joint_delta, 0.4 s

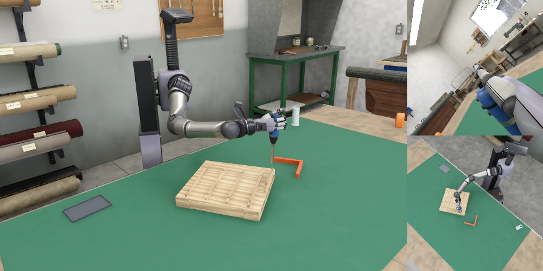R joints 149 116 58 66 -34 -44 14, 410 -628 272, 81 58 12, 58 -81 0, 0, tips 55 80 67, 18 49 79, 4 46 77, -11 46 76. Torso joints 684. Base. Camera -26 -1727 654, 12 92 -37, 99 -14 -4

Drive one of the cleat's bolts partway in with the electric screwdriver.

R507522493520494510464500t499501501i501499498m500500497r500499498 B500500500
